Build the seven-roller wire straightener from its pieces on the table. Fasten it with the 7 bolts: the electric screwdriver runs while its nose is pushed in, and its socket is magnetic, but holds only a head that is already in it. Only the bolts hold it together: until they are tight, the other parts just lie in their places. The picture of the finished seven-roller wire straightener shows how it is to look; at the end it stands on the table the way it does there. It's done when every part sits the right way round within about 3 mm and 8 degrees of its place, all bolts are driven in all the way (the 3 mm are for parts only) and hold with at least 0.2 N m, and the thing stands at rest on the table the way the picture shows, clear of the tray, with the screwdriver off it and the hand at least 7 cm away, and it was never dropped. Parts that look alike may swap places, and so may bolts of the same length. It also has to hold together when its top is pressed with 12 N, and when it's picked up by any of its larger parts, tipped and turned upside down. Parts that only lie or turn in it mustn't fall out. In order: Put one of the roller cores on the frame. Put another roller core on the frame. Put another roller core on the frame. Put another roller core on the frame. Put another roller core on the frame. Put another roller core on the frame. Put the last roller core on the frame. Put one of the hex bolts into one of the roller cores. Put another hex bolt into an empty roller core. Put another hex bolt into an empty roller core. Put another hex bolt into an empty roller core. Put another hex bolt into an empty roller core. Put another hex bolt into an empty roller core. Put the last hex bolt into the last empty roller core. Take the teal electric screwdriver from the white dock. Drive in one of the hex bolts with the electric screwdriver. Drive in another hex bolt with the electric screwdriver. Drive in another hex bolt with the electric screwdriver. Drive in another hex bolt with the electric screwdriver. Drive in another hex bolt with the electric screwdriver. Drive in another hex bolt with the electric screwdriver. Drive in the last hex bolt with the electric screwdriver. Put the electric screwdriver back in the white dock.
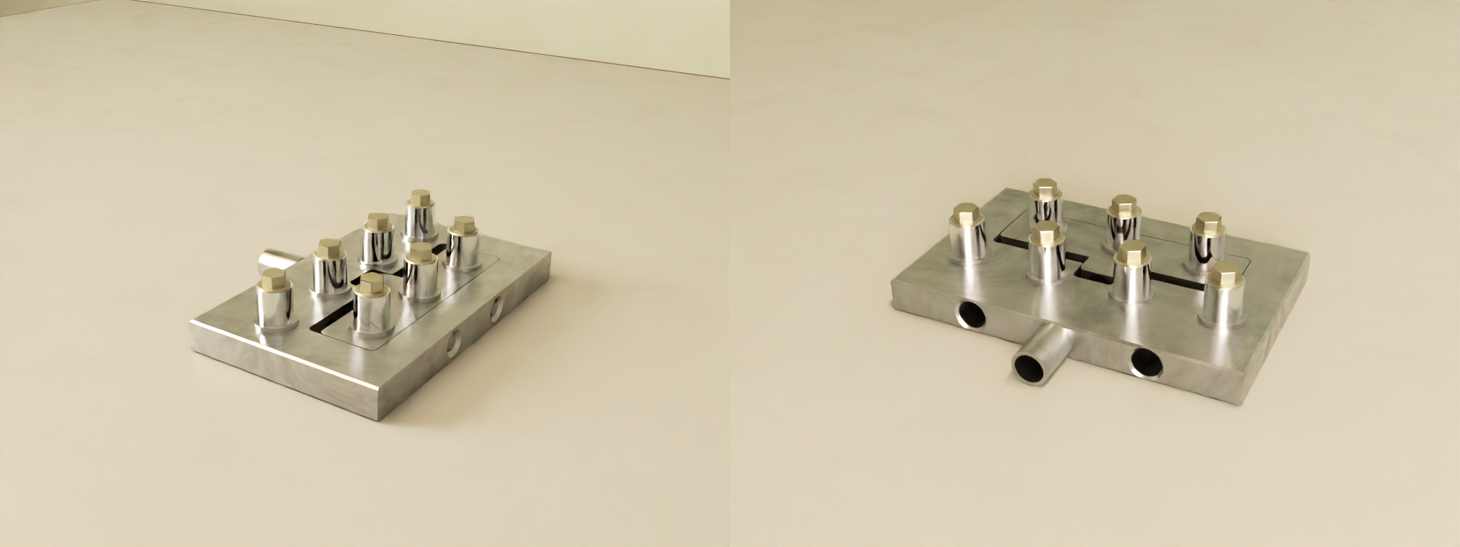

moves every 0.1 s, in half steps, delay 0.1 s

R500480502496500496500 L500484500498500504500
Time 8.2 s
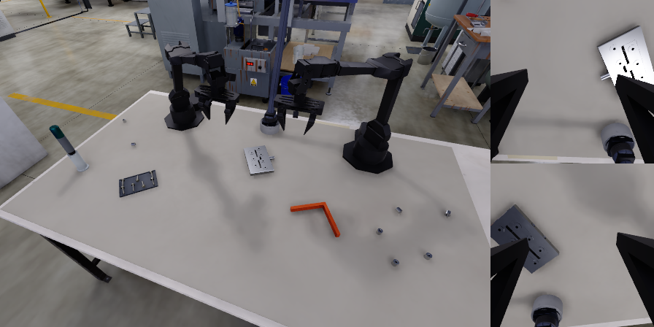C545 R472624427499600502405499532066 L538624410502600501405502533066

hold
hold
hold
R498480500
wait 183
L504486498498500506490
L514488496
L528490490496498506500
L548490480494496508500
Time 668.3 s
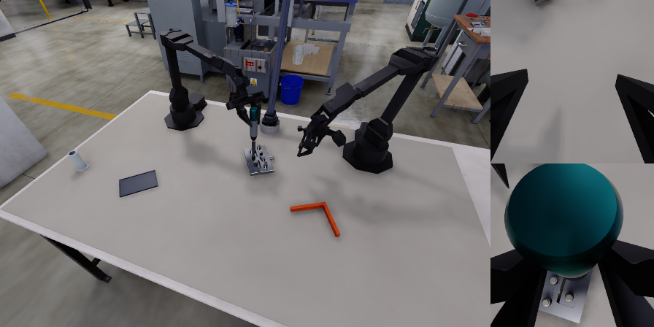C545 R504635435536574443415500447031 L551660425471595511531499595066

R506480492
R506478494496500496500
R508480496
R508482496498500496500
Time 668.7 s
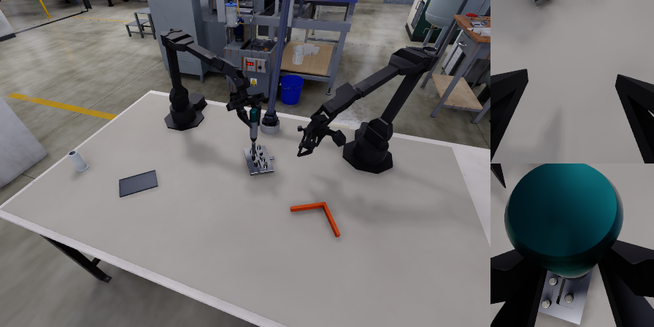C545 R504637434535574443415500448031 L551660425471595511531499595066

R506486498498500496500
R506484498
R506480498496500496500
hold
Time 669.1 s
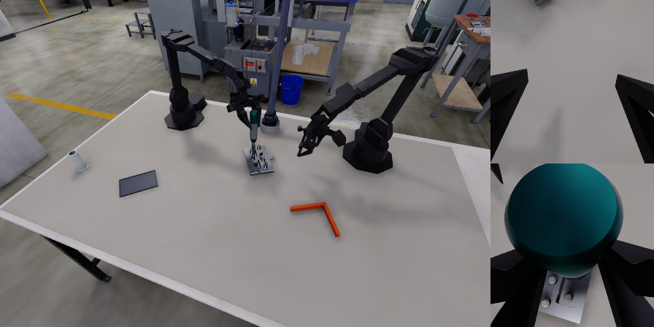C545 R504638434534575443414500448031 L551660425471595511531499595066

hold
R506478498
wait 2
R504480500498500498500
R502486502
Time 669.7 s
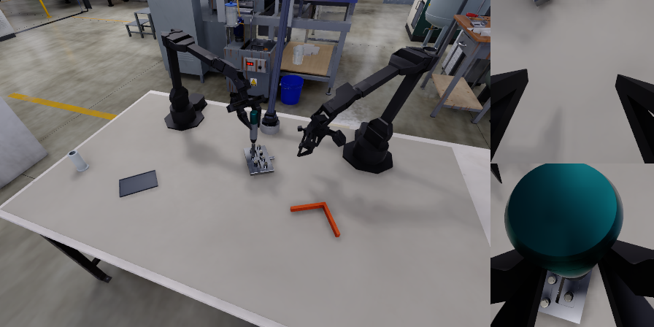C545 R504639434534575443414499449031 L551660425471595511531499595066

R504494504500500500500
R504502506500500500500
R502514508502500502500
R502522510504500504500
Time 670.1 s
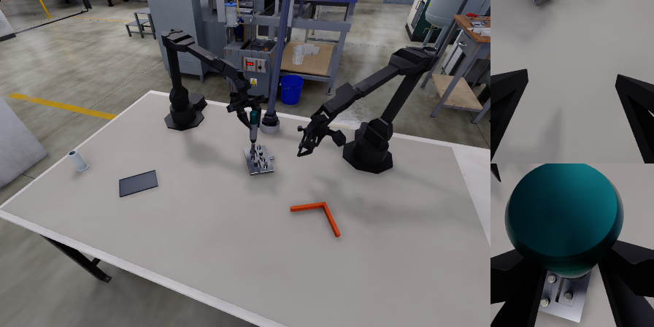C545 R504639434533576443414499449031 L551660425471595511531499595066

R502522510
hold
hold
R500516508502500502500
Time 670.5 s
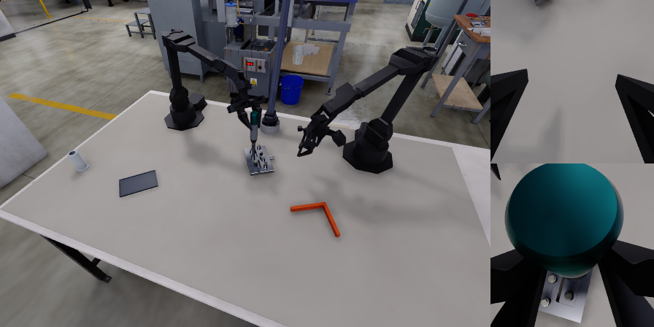C545 R505640435533576444414499449031 L551660425471595511531499595066

R500516506
R502514506
R500514506
R500516508
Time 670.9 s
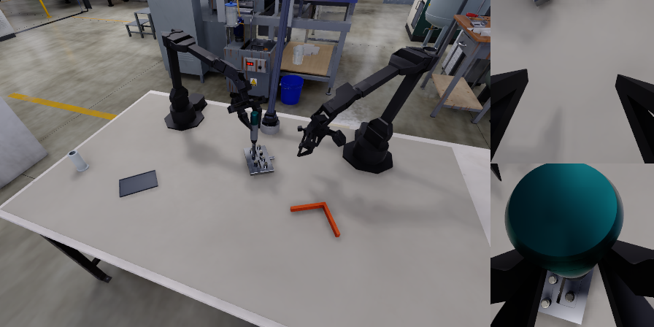C545 R505640434533575443414499449031 L551660425471595511531499595066

hold
R500516506
hold
R500516506
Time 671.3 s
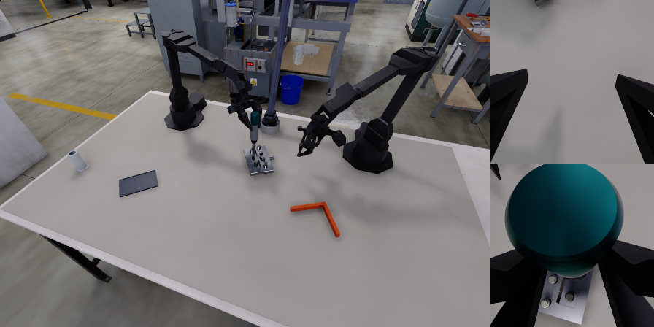C545 R505640434533575443414499449031 L551660425471595511531499595066

R498516506
R498516506
R498516506
hold
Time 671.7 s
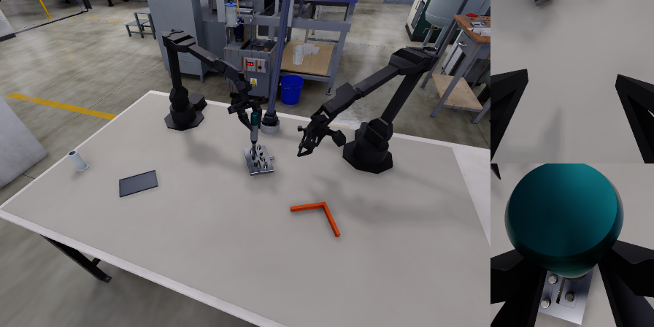C545 R505640434533575443414499449031 L551660425471595511531499595066

R498516506504500502500
hold
R498516506
hold
